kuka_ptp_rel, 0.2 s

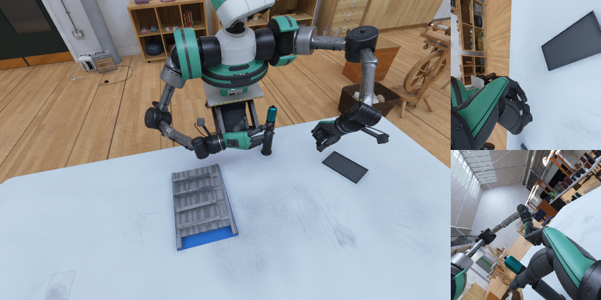R joints 20 37 -24 111 131 -54 2, 391 -13 218, -55 83 6, 83 53 18, 96, tips 15 -12 123, 21 102 126, 4 106 125, -13 107 122, -27 101 104. L joints 112 42 -114 81 -53 96 -11, 488 186 124, -1 -56 -83, 82 -48 31, 0, tips 18 -37 106, 19 -57 108, 6 -44 74, -10 -40 66, -21 -40 59. Torso joints 206. Base. Camera 958 -240 694, -69 13 -71, 23 97 -5

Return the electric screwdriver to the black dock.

R: PTP_REL {A1 0.27, A2 0.18, A3 0.33, A4 -0.16, A5 0.25, A6 -0.30, A7 0.27}
